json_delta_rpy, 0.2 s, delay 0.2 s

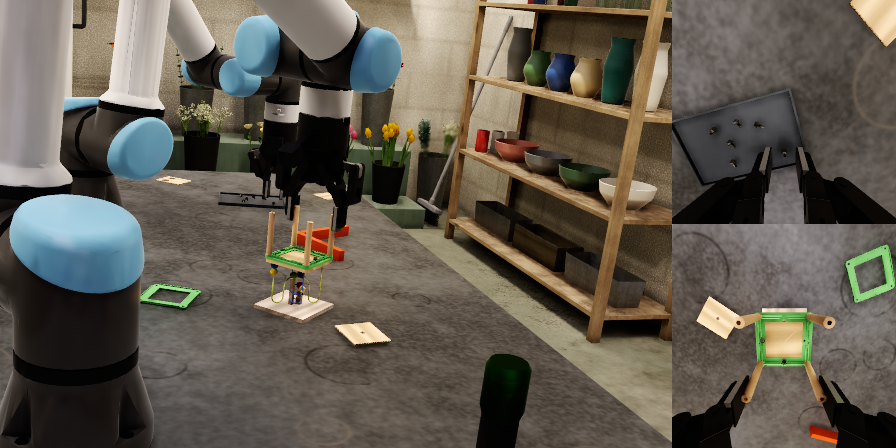R 391 -64 140, 0 0 -100, -68 73 0, 72. L 464 520 42, -1 0 -100, 91 -41 -1, 26. Camera 67 -1169 439, 30 92 -26, 95 -28 10

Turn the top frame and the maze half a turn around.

{"right": {"position": {"x": 4.0, "y": -0.8, "z": 0.9}, "rotation": {"roll": -0.2, "pitch": -0.2, "yaw": -11.8}, "grip": 0.73}}
